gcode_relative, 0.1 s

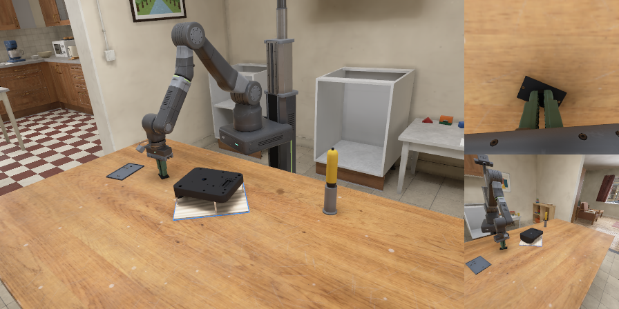R 559 72 23, -1 0 -100, 41 -91 0, 7. Base. Camera 919 1320 630, -45 -80 -40, -85 52 -8

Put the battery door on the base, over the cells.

G91 G1 X-0.3 Y2.6 Z7.9 A0.0 B0.0 C-1.2 S4.4
